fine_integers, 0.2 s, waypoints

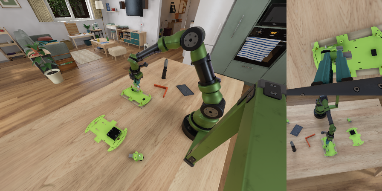R 494 15 128, 21 -27 -94, -98 0 -21, 13. Camera 37 439 553, 50 -54 -67, -73 -68 0
49438,1492,12800,21298,-21891,5309,1320

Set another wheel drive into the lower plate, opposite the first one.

52295,7368,11285,19116,-17537,6043,0
